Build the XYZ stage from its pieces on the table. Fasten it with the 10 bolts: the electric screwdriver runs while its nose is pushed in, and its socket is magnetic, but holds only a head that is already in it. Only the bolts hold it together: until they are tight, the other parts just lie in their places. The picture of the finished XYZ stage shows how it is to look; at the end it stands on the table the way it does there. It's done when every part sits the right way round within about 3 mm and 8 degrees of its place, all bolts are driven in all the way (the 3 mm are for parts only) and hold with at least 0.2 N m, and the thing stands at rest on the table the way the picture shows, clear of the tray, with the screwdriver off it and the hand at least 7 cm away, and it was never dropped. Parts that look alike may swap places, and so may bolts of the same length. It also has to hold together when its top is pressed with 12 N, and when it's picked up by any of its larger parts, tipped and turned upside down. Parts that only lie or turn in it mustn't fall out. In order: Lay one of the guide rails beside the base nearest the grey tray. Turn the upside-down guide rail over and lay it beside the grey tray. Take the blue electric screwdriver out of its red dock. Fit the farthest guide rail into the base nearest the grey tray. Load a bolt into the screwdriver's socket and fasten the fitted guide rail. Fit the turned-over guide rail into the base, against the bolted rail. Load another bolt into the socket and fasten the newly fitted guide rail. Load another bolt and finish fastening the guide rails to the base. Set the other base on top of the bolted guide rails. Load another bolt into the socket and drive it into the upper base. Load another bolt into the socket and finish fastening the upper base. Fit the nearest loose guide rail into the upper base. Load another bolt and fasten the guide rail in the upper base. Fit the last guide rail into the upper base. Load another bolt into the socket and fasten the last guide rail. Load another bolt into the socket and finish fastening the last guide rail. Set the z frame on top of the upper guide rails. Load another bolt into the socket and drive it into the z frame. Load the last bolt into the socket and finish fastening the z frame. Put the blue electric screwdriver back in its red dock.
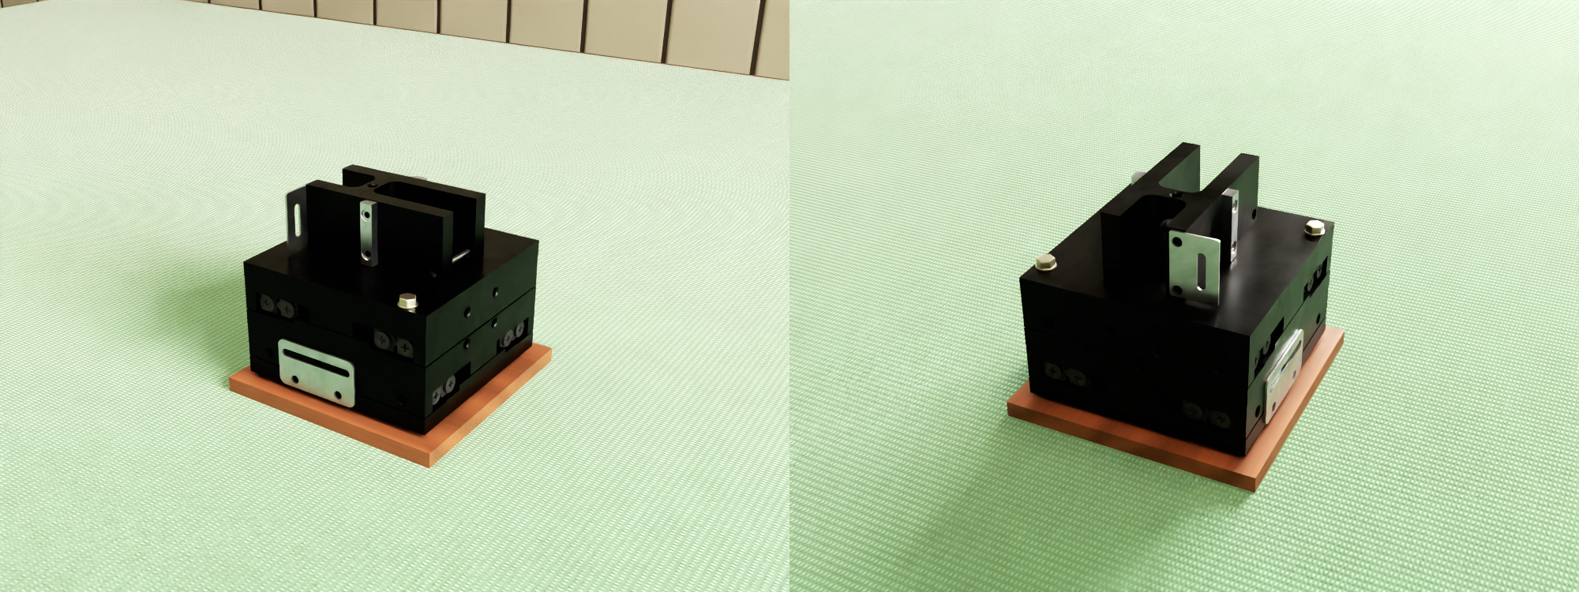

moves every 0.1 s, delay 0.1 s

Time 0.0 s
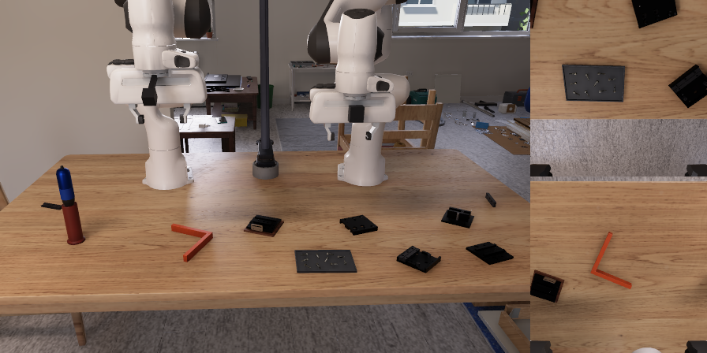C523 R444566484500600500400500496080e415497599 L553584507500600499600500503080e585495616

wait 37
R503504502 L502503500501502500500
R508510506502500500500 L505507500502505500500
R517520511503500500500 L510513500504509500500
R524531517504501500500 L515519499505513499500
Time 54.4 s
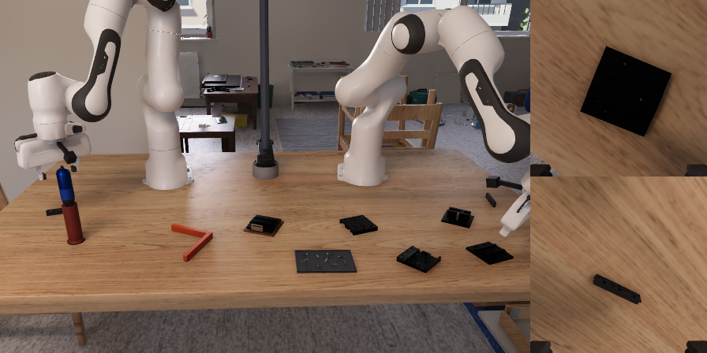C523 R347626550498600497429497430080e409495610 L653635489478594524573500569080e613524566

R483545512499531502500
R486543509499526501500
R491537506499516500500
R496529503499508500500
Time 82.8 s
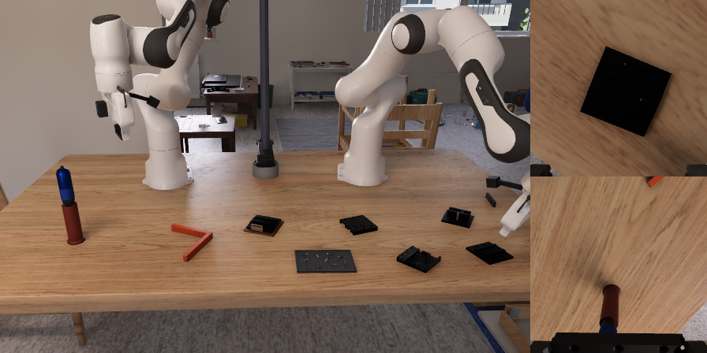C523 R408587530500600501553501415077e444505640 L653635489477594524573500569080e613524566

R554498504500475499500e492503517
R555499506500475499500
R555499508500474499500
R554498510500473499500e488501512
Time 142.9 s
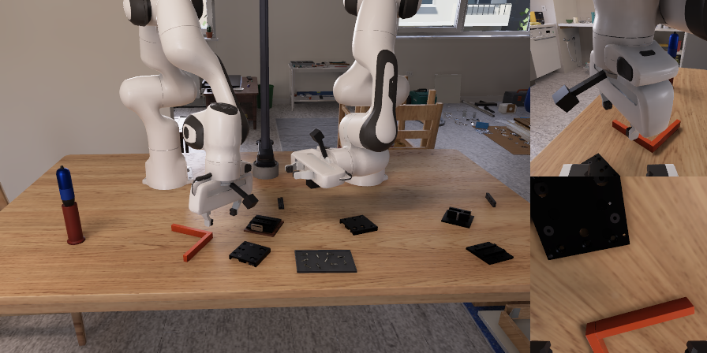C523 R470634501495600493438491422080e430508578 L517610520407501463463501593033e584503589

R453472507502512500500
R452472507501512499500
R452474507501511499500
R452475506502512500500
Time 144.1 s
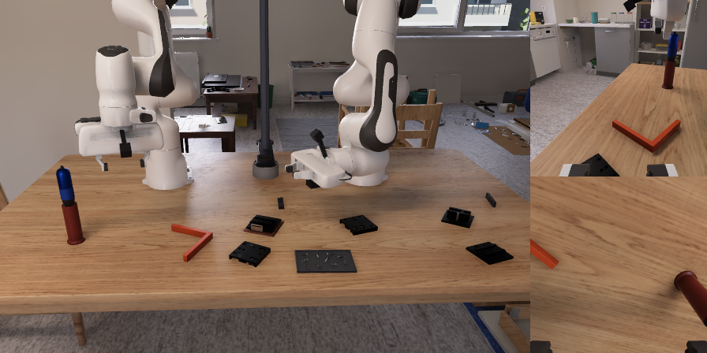C523 R408602510497600498407497464080e408495614 L517610520407501463463501593033e584503589

R448478506501512499500
R449479506501512499500
R450481507501512499500
R450483507501513499500
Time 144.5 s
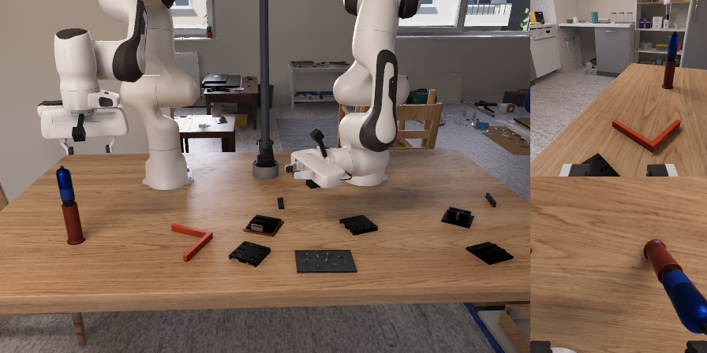C523 R387593512499600500402499481080e406495621 L517610520407501463463501593033e584503589

R457491506500511500500
R468503503500508500500
R480512501
R491516501500502500500
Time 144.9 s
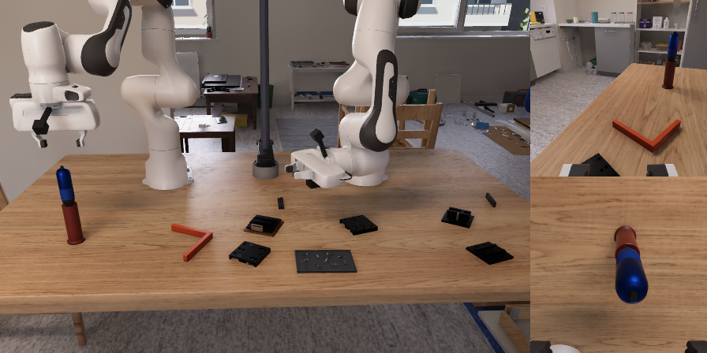C523 R370591514501600500400501495080e404495621 L517610520407501463463501593033e584503589

R498513501500501501500
R500507500
hold
hold
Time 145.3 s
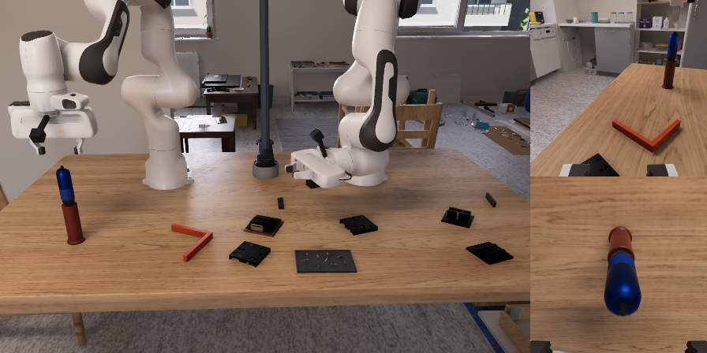C523 R369595514500600500400500496080e404495618 L516610520407501463463501593033e584503589

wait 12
R500503500
R500508501
R499517502
R498524501
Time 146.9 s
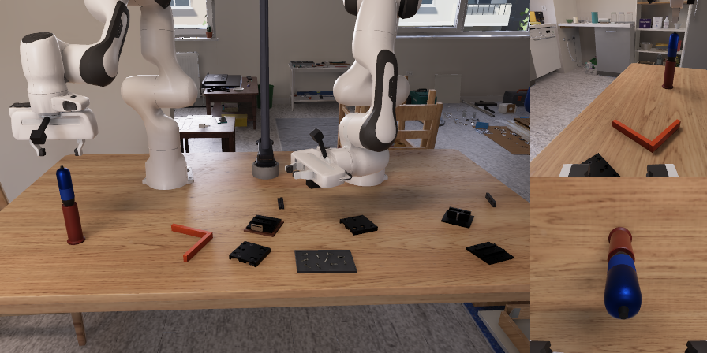C523 R369597515500600500400500496080e404495617 L517610520407501463463501593033e584503589

R498526501
R499525501
R499522501
R500519501
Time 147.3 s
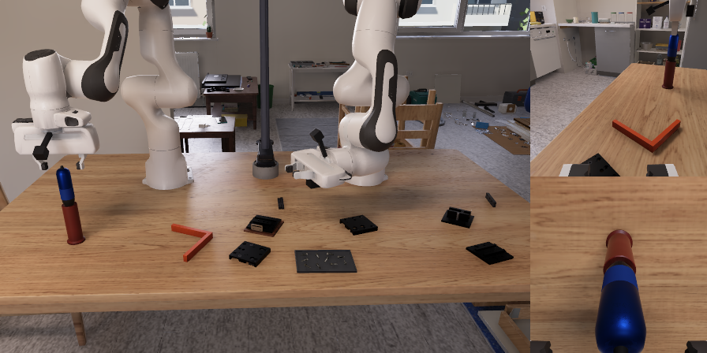C523 R368607515500600500400500496080e403495611 L517610520407501463463501593033e584503589

R500514501
R500509500
R500504500
R500502500
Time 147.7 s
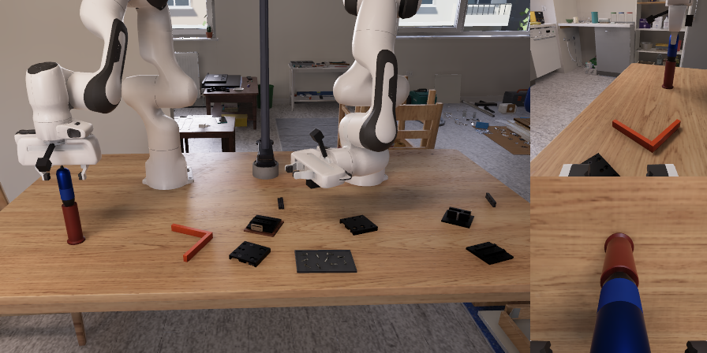C523 R368613515500600500400500496080e403496606 L517610520407501463463501593033e584503589

hold
hold
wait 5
R500500500500500499460
R500500500500500499460
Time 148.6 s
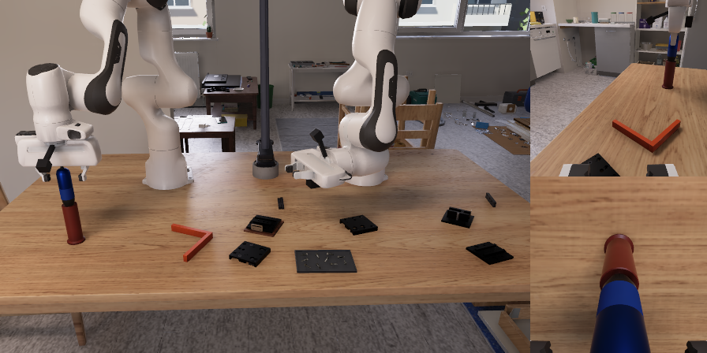C523 R368614515500600500400500496080e403496606 L517610520407501463463501593033e584503589

R500500500500500500460
hold
R500500500500500500460
R500500500500500500460
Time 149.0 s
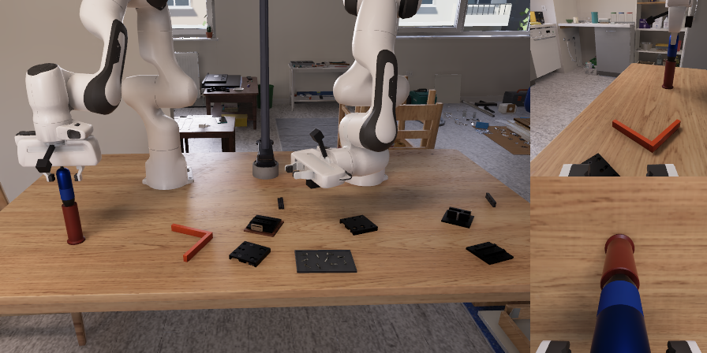C523 R368614515500600500400500496050e403496606 L517610520407501463463501593033e584503589

R500500500500500500464
hold
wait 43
R500498500 L501500500500501499540
R500493500 L505501501501503495540
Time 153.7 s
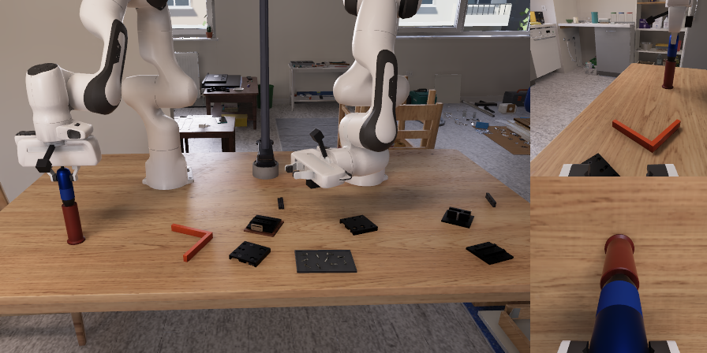C523 R368614515500600500400500496035e403496606 L517610520407501463463501593033e584503589

R500484500 L510503502503506489540
R500472499 L518505505505512481540
R500462499 L525507506506516475528
R500459499 L530507506505518472500
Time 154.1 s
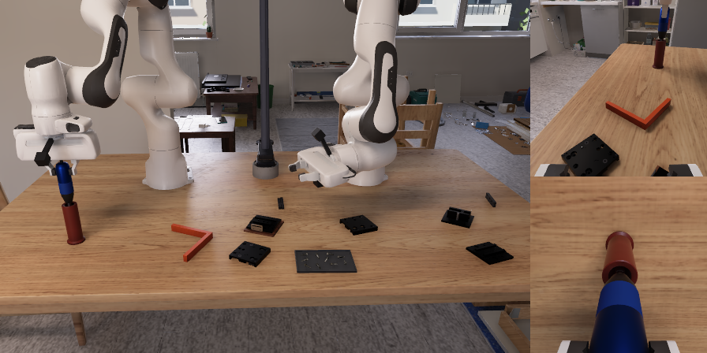C523 R368608515500600500400500496035e403495610 L521612521405517473473502596066e585501594

R500460499 L532508506504519471500
R500461500 L534508506501520470500
R500461500 L536509507499521471500
R500467500 L538509508496523473500
